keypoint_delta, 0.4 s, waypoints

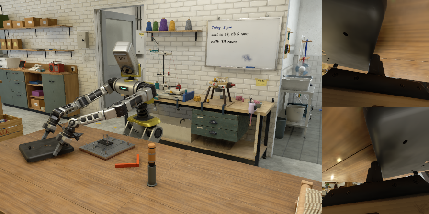R -806 639 1657, -44 81 -39, 63 -3 -77, 0. L -628 637 1432, -48 81 -34, 61 3 -79, 0. Base. Camera 666, 0 24 97, 100 0 0

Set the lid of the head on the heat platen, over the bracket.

R507445495502498493502498493 L495444508497500501493499509 B500500500
